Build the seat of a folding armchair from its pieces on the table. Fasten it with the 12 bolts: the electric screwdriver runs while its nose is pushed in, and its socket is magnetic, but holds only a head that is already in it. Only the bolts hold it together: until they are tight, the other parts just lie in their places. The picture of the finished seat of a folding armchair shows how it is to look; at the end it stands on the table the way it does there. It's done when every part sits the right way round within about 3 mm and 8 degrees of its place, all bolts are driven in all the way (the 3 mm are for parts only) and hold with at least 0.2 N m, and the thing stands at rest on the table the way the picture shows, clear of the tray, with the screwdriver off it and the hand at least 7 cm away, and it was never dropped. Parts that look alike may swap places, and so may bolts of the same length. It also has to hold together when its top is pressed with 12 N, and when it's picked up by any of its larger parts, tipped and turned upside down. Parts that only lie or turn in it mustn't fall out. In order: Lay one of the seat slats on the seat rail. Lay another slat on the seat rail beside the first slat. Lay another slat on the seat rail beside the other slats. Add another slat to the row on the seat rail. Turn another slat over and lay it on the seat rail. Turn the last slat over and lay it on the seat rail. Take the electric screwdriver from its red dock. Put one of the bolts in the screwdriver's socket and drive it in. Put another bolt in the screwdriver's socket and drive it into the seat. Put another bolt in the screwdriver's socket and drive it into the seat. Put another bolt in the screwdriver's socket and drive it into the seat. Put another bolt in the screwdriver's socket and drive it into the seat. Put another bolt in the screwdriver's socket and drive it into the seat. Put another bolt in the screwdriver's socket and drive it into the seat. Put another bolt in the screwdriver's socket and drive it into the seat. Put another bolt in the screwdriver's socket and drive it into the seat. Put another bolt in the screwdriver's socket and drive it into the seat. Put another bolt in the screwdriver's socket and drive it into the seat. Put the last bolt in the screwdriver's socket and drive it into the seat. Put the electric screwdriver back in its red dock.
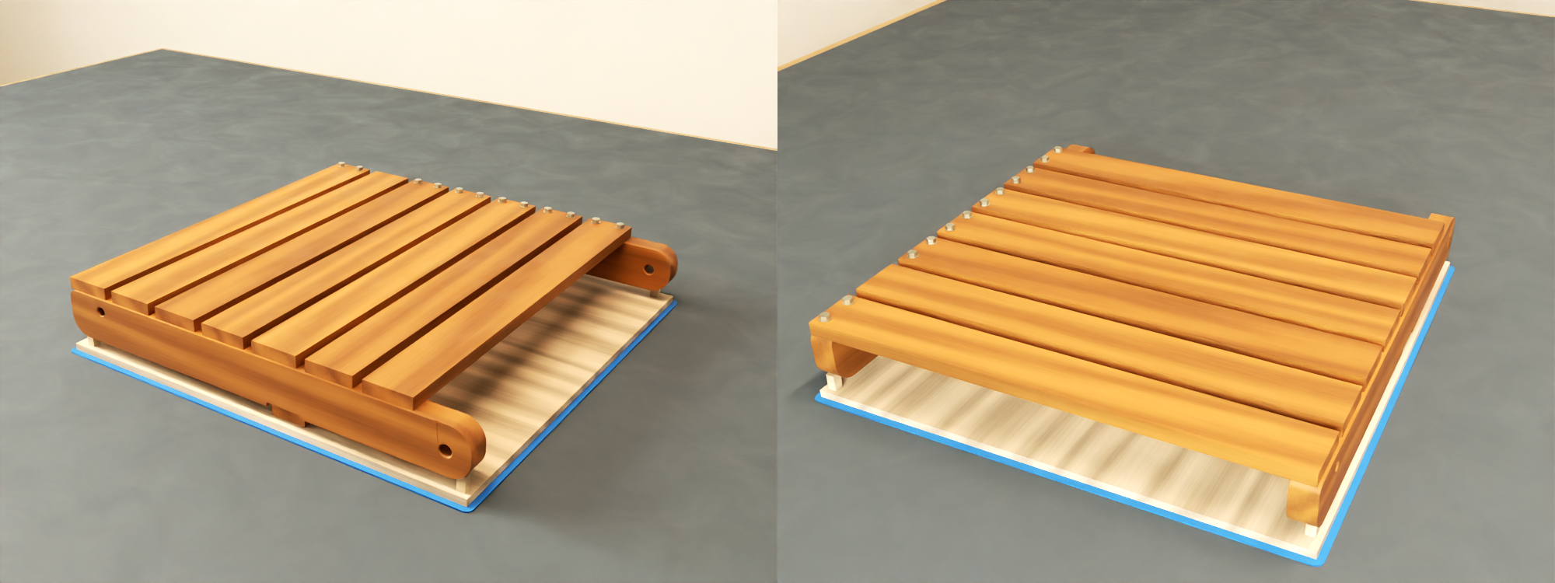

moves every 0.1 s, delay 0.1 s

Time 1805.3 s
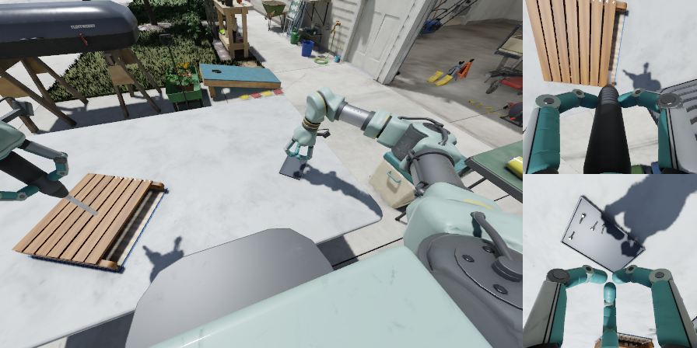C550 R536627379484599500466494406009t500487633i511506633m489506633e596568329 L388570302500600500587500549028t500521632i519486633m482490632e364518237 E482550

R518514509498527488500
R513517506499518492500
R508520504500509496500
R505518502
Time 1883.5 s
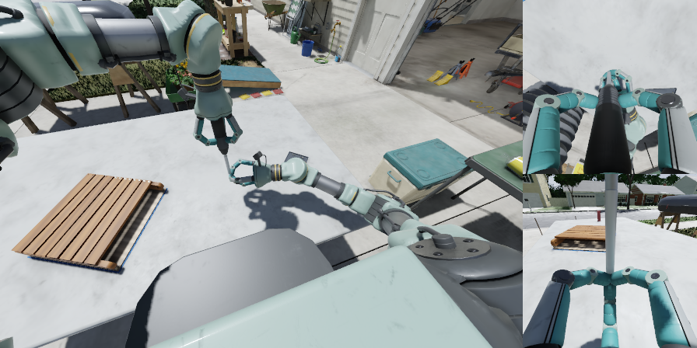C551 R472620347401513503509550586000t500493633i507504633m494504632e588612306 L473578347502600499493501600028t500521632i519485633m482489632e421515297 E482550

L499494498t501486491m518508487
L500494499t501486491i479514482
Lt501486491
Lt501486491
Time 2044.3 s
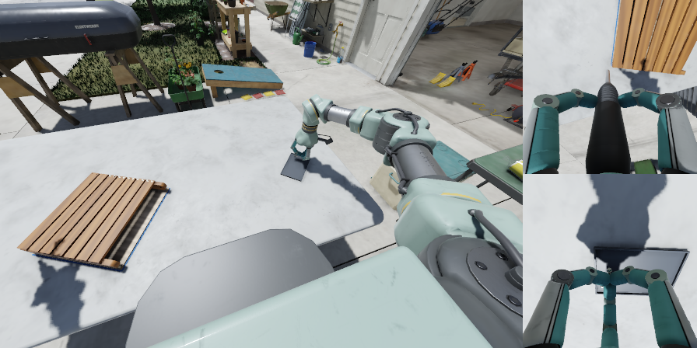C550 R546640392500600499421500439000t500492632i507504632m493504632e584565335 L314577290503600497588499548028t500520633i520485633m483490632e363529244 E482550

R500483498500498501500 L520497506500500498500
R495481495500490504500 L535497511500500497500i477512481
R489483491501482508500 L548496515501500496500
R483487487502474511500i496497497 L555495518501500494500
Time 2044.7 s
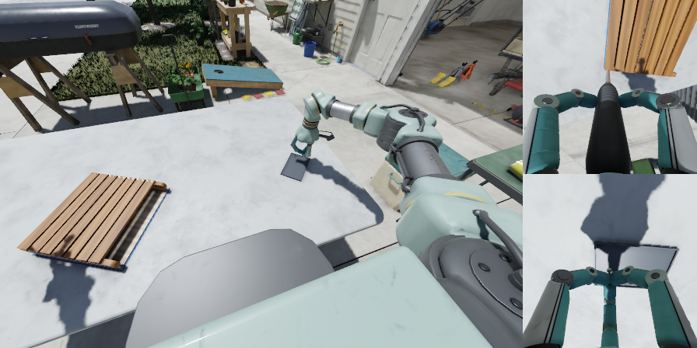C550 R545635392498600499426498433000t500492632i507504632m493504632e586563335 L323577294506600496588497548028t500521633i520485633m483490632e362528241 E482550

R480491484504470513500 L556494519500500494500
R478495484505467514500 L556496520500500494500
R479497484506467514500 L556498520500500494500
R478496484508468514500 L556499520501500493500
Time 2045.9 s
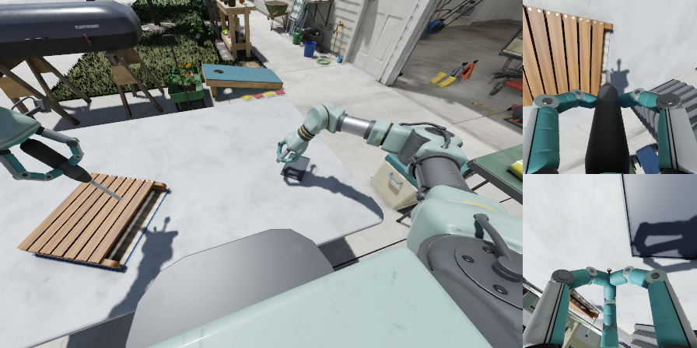C550 R518630375449586501537523410000t500492632i507504632m494504632e599569326 L386577319529596497584476548028t500521633i520485633m483490632e364531250 E482550

R477496483520473513500 L554496521501500494500
R477496483521474513500 L555496521500500494500
R478495483522475513500 L557496522500500494500
R479496484524477514500 L556497522501500494500
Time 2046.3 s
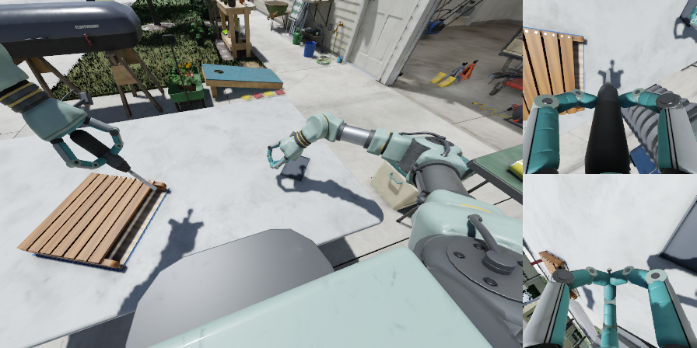C550 R509628369434575502558552437000t500492632i507504632m494504632e601574324 L406577328536593497582470548028t500520632i520485633m483490632e369534261 E482550

R479496485525478514500 L555496521501499493500
R478495484526479513500 L554495520501499494500
R476493483527479513500 L555495519500500494500m519507487
R476494482527480513500 L555496518501500494500
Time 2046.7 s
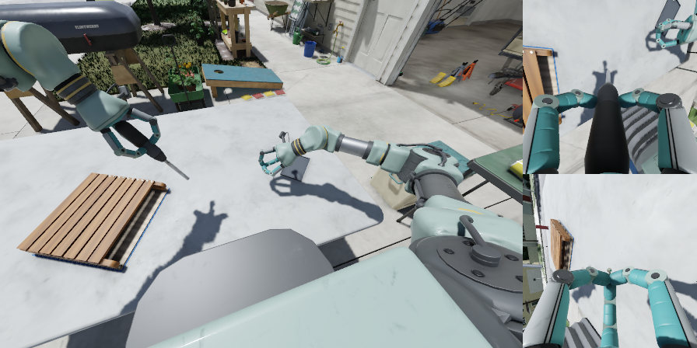C551 R500627364421562503560577477000t500492632i507504632m494504632e602580320 L428576337543590498579463548028t500520632i519485633m483490632e376536272 E482550

R477495482528482513500 L553499516501500494500
R477495482529484512500 L546504514501500495500
R476495482530485512500 L537508511500500496500
R475496483531486513500t500503499 L522509506
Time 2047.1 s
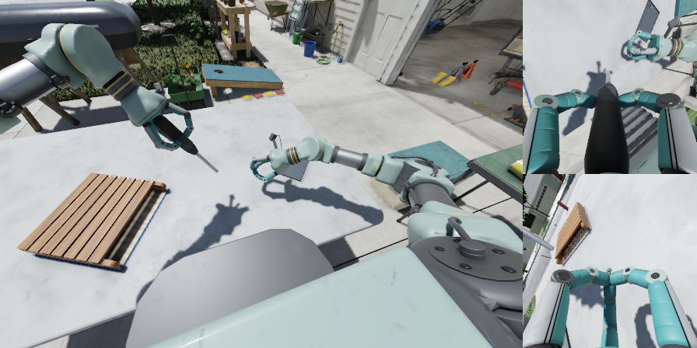C551 R491625358412547503546586520000t500492632i507504632m494504632e601588317 L447577343549587498577458548028t500520632i519484633m483489632e385539283 E482550

R474496483531487513500 L510506502
R474495484532489512500
R475494485532490512500
R477496484531492512500i495496496
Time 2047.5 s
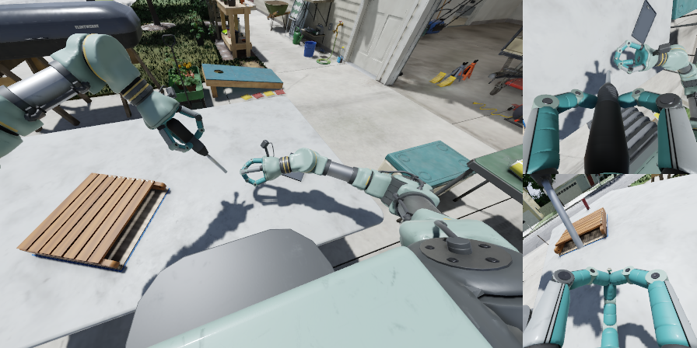C551 R481623352405530504526575561000t500493632i507504632m494504632e597598313 L451580345550586498576457548028t500520632i519484633m483489632e388542286 E482550

R480497485528493511500
R485497489522496508500
R490497493515498506500
hold
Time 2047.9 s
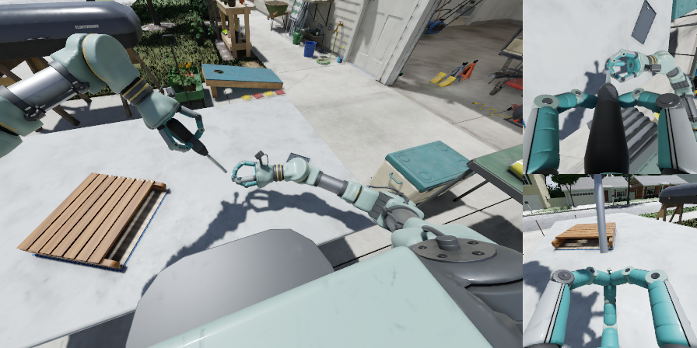C551 R474622348401517503512555582000t500493632i507504632m494504632e591609307 L451580345550586498576457548028t500520632i519484633m483489632e388542286 E482550

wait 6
Lt501488492
Lt501488492
hold
Ri495497496
hold
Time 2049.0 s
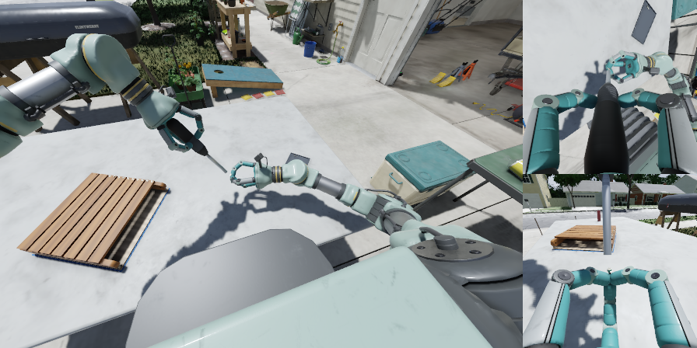C551 R473621347401514504510550586000t500493632i507504632m494504632e590611306 L451580345550586498576457548028t500520632i519484633m483489632e388542286 E482550

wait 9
Lt501488492
Lt501488492
Lt501488492
Lt501488492
Lt501488492
Lt501488492
Lt501488492
Lt501488492
Lt501488492
Li478513482
hold
Lt501488492m519507487
hold
hold
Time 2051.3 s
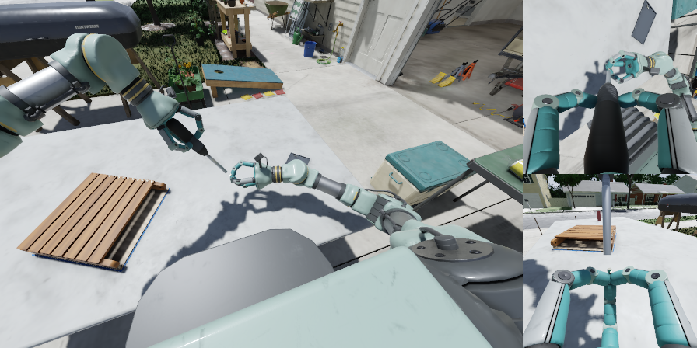C551 R473621347401514504510550586000t500493632i507504632m494504632e590611306 L451580345550586498576457548028t500520632i520485633m483489632e388542286 E482550

hold
hold
hold
hold
hold
hold
hold
hold
hold
hold
Lm518507488
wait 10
L502497500
L505496503499500500500
L506499503
L506502502
L505505499
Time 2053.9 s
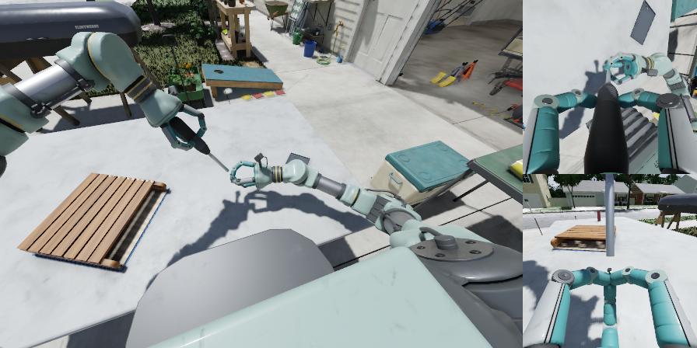C550 R473621347401514504510550586000t500493632i507504632m494504632e590611306 L453579346550586497576457549028t500520632i520485633m483489632e390541288 E482550

L503505498
L502504498
L501502498
L502501498500500501500
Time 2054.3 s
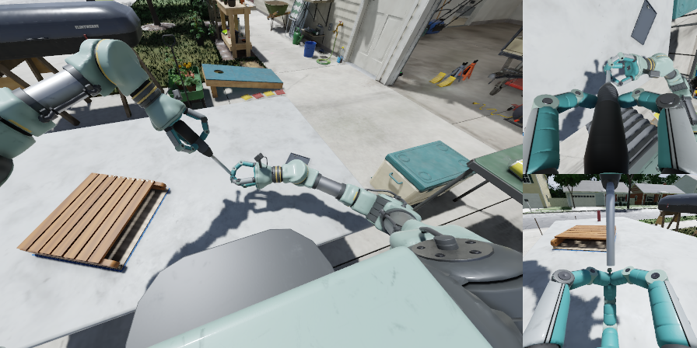C551 R473621347401514504510550586000t500493632i507504632m494504632e590611306 L454582346550586497576457549028t500520632i520485633m483489632e390543288 E482550

hold
L502498498500500502500
L503498498
L503498498
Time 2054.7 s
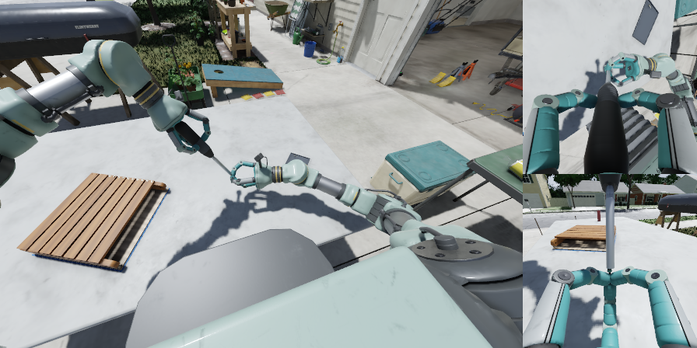C551 R473621347401514504510550586000t500493632i507504632m494504632e590611306 L455583346549587497577459549028t500520632i520485633m483489632e391543288 E482550

L503497498500500501500
R499498499 L504496498500500503500
L507495499500500505500
L510494499501500507500
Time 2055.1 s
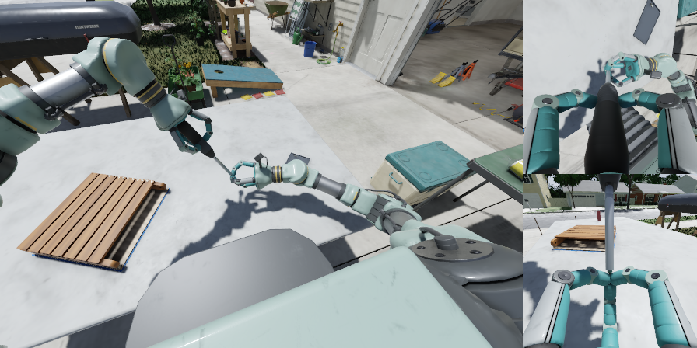C551 R473621347401514504510550586000t500493632i507504632m494504632e590611306 L456582346546589497578461549028t500520632i520485633m483489632e392542289 E482550

L513493498501500509500t501488492
L515492496501500511500t501488492
L518492496501500512500t501488492
L518492496501500512500t501488492
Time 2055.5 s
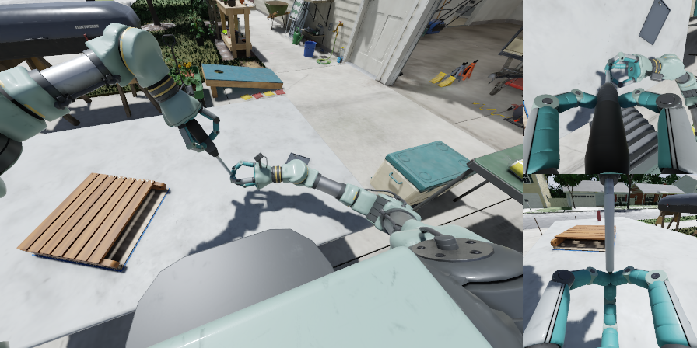C551 R473621347401514504510550586000t500493632i507504632m494504632e590611306 L461581346535594497582471548028t500520632i520485633m483489632e397537292 E482550

L518493497500500513500t501488492i479513482
Ri494497496 L516495497500500512500
L514496498500500511500i479513483
Rm504497497 L510497498500500508500t501487492i478513482
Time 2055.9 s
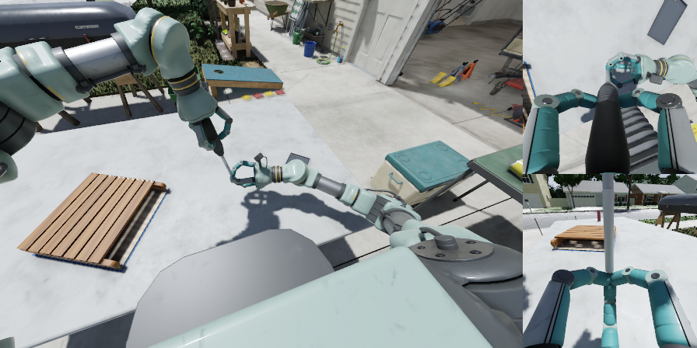C551 R473621347401514504510550586000t500493632i507504632m494504632e590611306 L467579345519598498586485548028t500520632i520485632m483489632e406529296 E482550

Rt500504498i493496495m505497497 L506498499501500505500t501487492
Ri493496494m506496496 L502498498501500503500t501487492
Rt500505497i492495493m507496495 L500498498500500501500t501488492
Rt500503498i494496495m504497497 Lt501488492i479513483
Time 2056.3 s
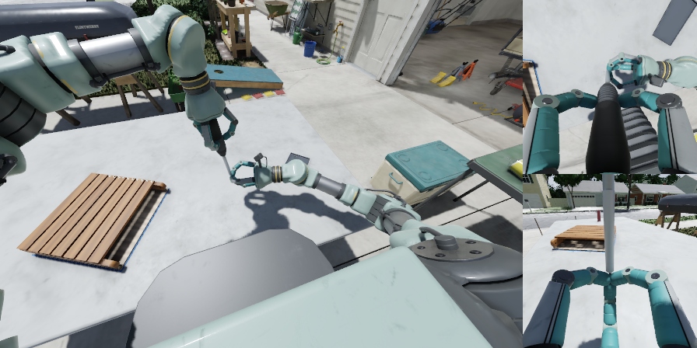C551 R473621347401514504510550586000t500493632i507504632m494504632e590611306 L470579345512599498587490548028t500520633i520485633m483489632e412526298 E482550

Ri494496496 Lt501488492
Lt501488492
Lt501488492
Lt501488492
Lt501488492
Lt501488492
L501498502497499501500t501488492
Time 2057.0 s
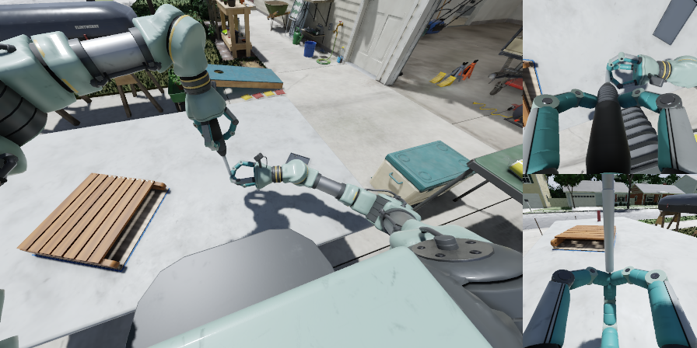C551 R473621347401514504510550586000t500492633i507504633m494504632e590611306 L470579345512599498587491548028t500520633i520485633m483489632e412526298 E482550

L503499507493496502500t501488492
L508499510491493506500t501488492
L512499510492491509500t501488492
L517499504497490512500t501487492
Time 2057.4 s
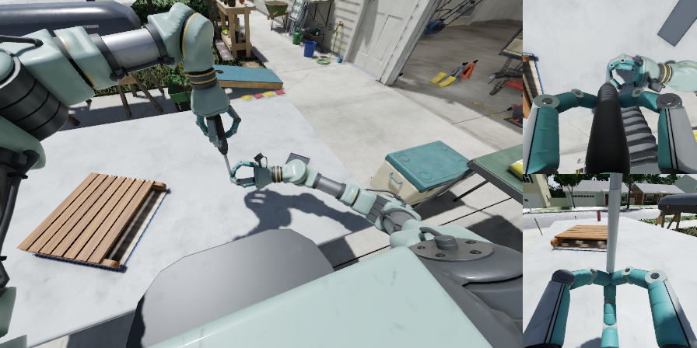C551 R473621347401514504510550586000t500492633i507504633m494504632e590611306 L472579349507599490584499554028t500520632i520485632m483489632e419525300 E482550

L518498497502489514500t501487492
L515498488508488512500t501487492
L510498480513487508500t501487492i478514482
Rt500503498 L499498479515487500500t501487492
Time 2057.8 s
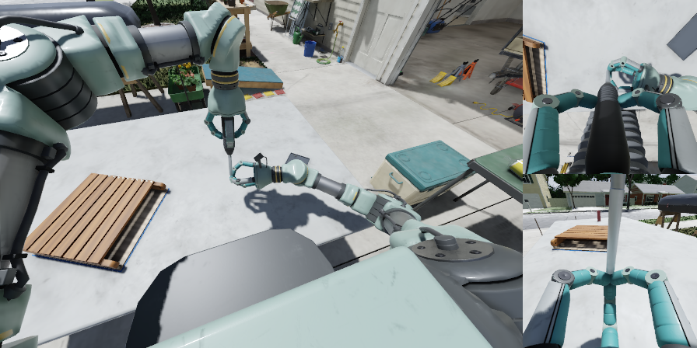C551 R473621347401513504510550586000t500492633i507504633m494504632e589611306 L477579347492600494574510566028t500520632i520485633m483489632e431521302 E482550

L488498481514488493500t501487492e455512492
Rt500504498i493496495 L481498489508487487500t501487492i479513483
Rt500503498i494497495 L479499497501487485500t501487492
L482498507494487486500t501487492i478514482
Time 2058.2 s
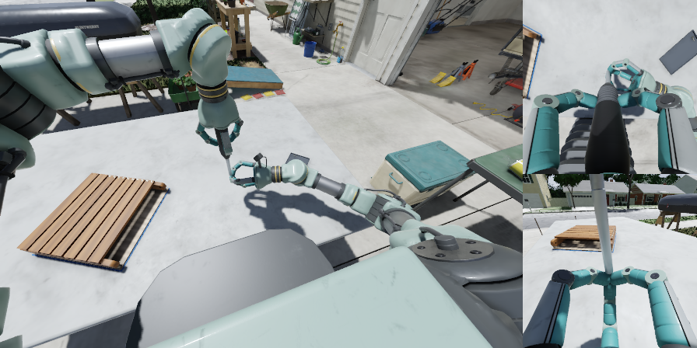C550 R473621348401514504510550586000t500493633i507504633m494504632e590611306 L474579342501600509562492578028t500520633i520485633m483489632e417524299 E482550

L488498514488488490500t501487492i479513483m517507488
L498497517485488498500t501487492
L508498518485488505500t501487492
L517498512491488511500t501487492
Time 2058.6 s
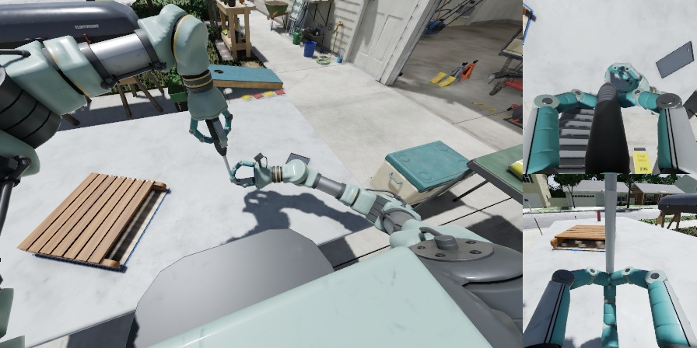C551 R473621347401514504510550586000t500492633i507504633m494504632e590611306 L471579348510599494547500588028t500520632i520485633m483489632e414528299 E482550

L522499503497487515500t501487492i478514482m518508487
L520499491505487515500t501487492
L514498482511487511500t501487492i479514483
Rt500504498i494496495 L504497478515488504500t501487492
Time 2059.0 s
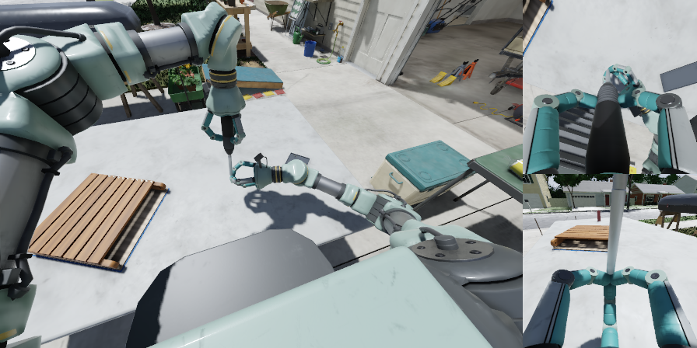C551 R473621347401513504510550586000t500492633i507504633m494504632e589611306 L478580349494600493531509595028t500520632i520485632m483489632e430524303 E482550

Rt500503498 L494496479515488496500t501487492i478514482
L485497485510487489500t501487492
Rt500504498i493496494m505497496 L479497493504487485500t501487492
Rt500503498i494497495m504498497 L483497503497487487500t501487492i479514483
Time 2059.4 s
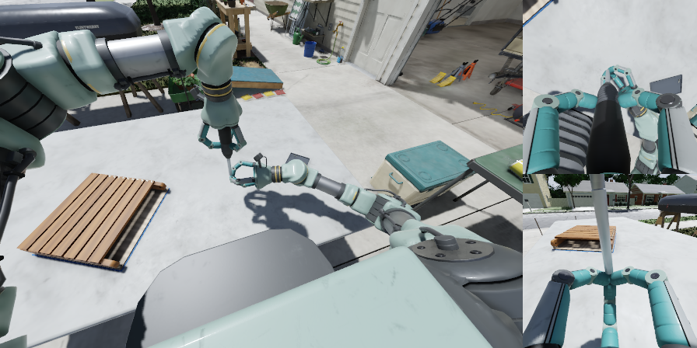C550 R472621348401514504510550586000t500492633i507504633m494504632e589611306 L476579343497600508517492598028t500521633i520485632m483489632e419525300 E482550

L492497512491487493500t501487492m517508488
L502497513490488500500t501487492
L509497507494489505500t501487492
L508496500498492505500t501487492
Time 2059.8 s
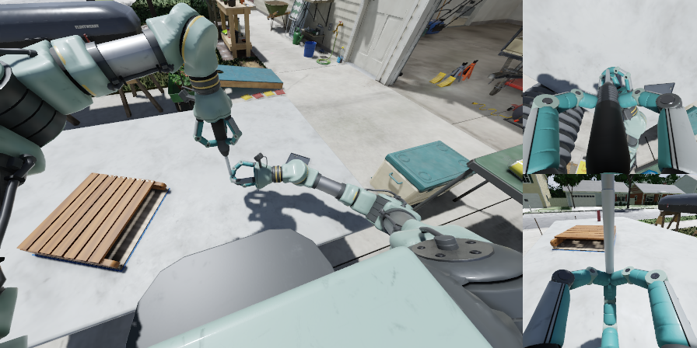C551 R473621347401514504510550586000t500492632i507504633m494504632e590611306 L473579347506600500497500600028t500521633i520485633m483489632e416528300 E482550

L503495498500496503500t501487492i478514482
L498494498t501487492
L497494498t501487492
L499495498t501487492
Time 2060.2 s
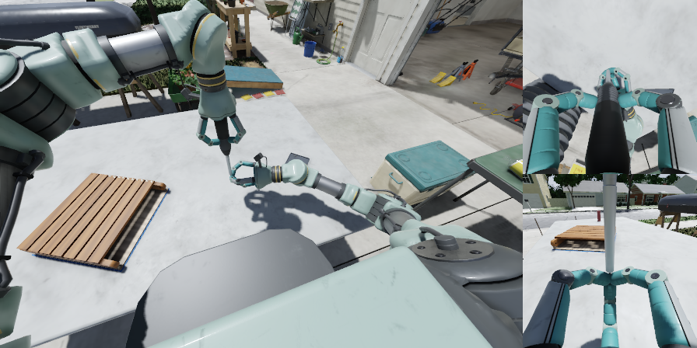C550 R473621347401514504510550586000t500492633i507504633m494504632e590611306 L475578347502600500492501600028t500521633i519485633m483489632e420526301 E482550

Lt501487492
Lt501487492
Lt501487492
Lt501487492
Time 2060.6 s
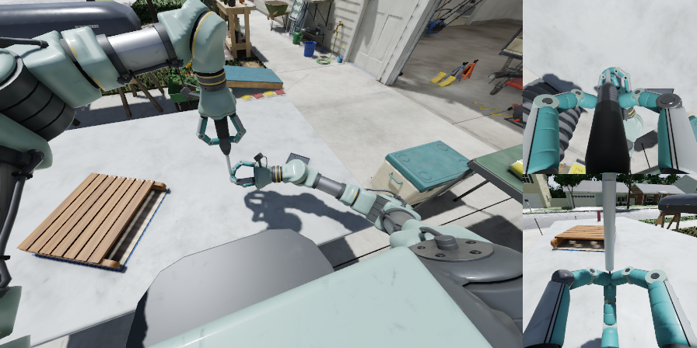C551 R473621347401514504510550586000t500492633i507504633m494504632e590611306 L475578347502600500492501600028t500520633i519485633m483489632e420526301 E482550

Lt501487492
Lt501487492
Lt501487492
Lt501487492
Lt501487492
hold
Ri494496495
Lt501487491
Lt501487492
Lt501487491
Lt501487491
Lt501487491
Lt501487491
Lt501487491
Lt501487491
Lt501487491
Lt501487491
Lt501487491
Rt500502499i496498497m503498498 Lt501487491
Rt500501500i499499500m501500500 Lt501487491
Rt500499500i501501500m499501500 Lt501487491
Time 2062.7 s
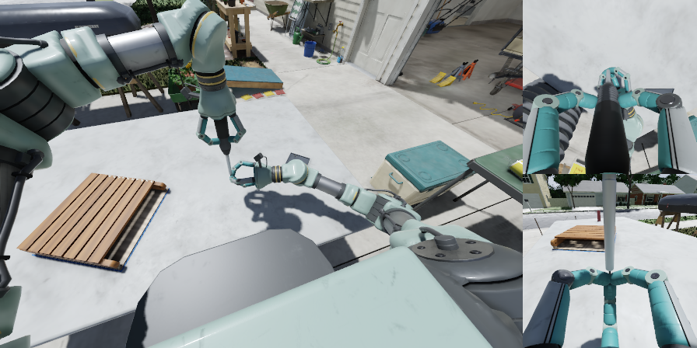C551 R473621347401514504510550586000t500492633i507504633m494504632e590611306 L475578347502600500492501600028t500521632i519485633m483489632e420526301 E482550

Rt500497500i502501500m498501500 Lt501487491
Rt500495500i504502500m496502500 Lt501487491m517508487
Rt500496500i503502500 Lt501487491i478515482
Lt501487491
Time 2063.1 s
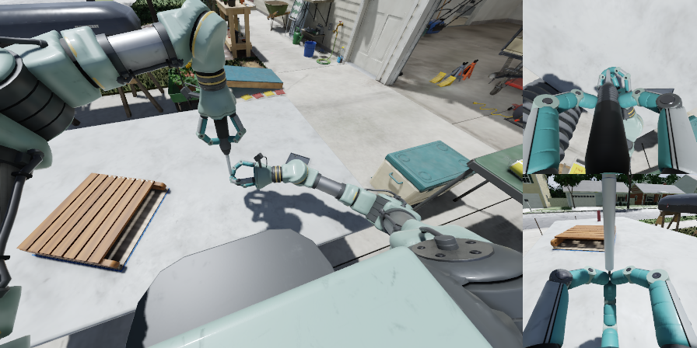C551 R473621347401514504510550586005t500489633i509505633m492505632e590611306 L475578347502600500492501600028t500521632i519485633m483489632e420526301 E482550

Lt501486491
Lt501486491i478515481
Rm499500500 Lt501486491
L499497498t501486491
L499495498t501486491
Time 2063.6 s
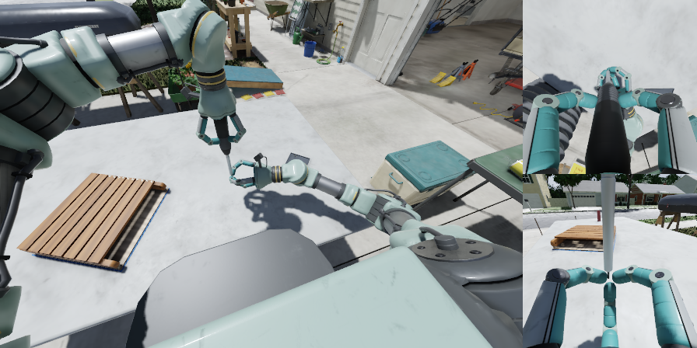C551 R473621347401514504510550586009t500487633i511506633m489506633e590611306 L475578347502600500492501600028t500521633i520485633m483489631e420526301 E482550

L499493498t501486491
L499491498t501486491i478515482
R501499498 L499487498t501486491
R506498499 L500478498t501486491
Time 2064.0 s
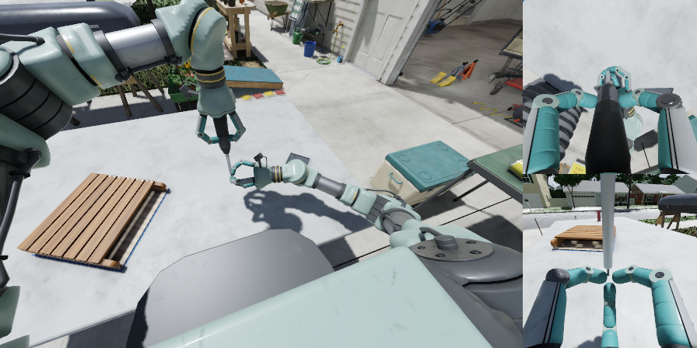C551 R473621347401514504510550586010t500487633i511506633m489506633e590611306 L474576347502600500492501600028t500521633i520485633m483489631e420525301 E482550

R514498502500500497500t500499500i501501500m499501500 L500468498t501486491
R524498511499500490500 L500461497t501486491
R532499519497500483500t500499500i501501500m499501500 L500464497t501486491
R538501526496501478500t500499500 L500477498t501486491
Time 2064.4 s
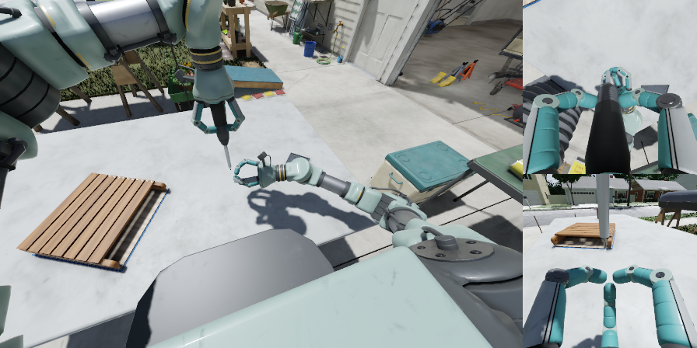C551 R478621349402518504513550586011t500486633i512507633m488507633e594608307 L475566347502600500492501600028t500521633i520485633m483489631e422518299 E482550

R540503528495501475500t500498500i502501500m499501500 L499490498t501486491
R540502529495502474500 Lt501486491
R539501529495502474500m498501500 Lt501486491
R539503529496502474500t500499500 Lt501486491
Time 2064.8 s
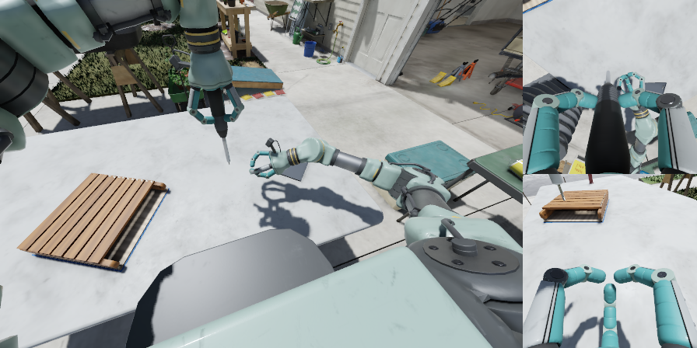C551 R493624360412547503529549582015t500484633i513508633m487508633e601590316 L475561347502600499492501600028t500521633i520485633m483489631e423514298 E482550

R540504529496503474500t500498500i501501500m498501500 Lt501486490
R540505530496503474500 Lt501486490
R540504531497503474500i502501500 Lt501486490m517509488
R538503531497503474500 Lt501486490
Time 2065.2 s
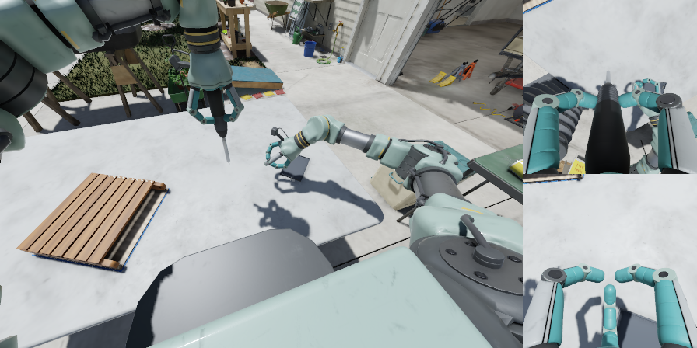C551 R509626372433574502547541578018t500483633i514508633m485509633e600577322 L475561346502600500492501600028t500521632i520485633m483489631e423514298 E482550

R537503529497504474500m499500500 Lt501486490
R536503528497504474500 Lt501486490i478515481
R536504528498504474500 Lt501486490
R537506528498504474500 Lt501485490
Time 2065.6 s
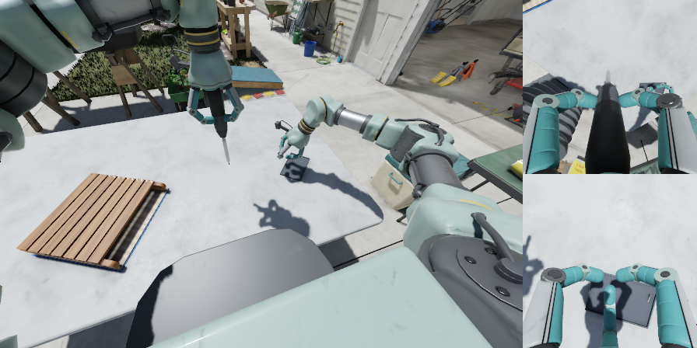C551 R524629383461592501562525574020t500482633i516509633m484509633e594568329 L475561346502600500492501600028t500521632i520485633m483489631e423514298 E482550

R536508526499504475500 Lt501485490
R531510522499503478500 Lt501485490
R523512516500502483500 Lt501485490
R512516508500501490500 Lt501485490m516509488
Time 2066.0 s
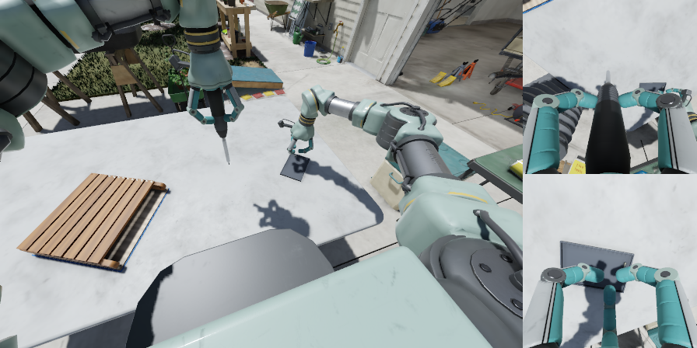C551 R539632394491600500571506570020t500482633i516509633m484509633e583562335 L475561346502600500492501600028t500521633i520485633m483489631e423514298 E482550

R505518502 Lt501485490
R501515499 Lt501485490
R499508499 Lt501485490
R498503499 Lt501485490
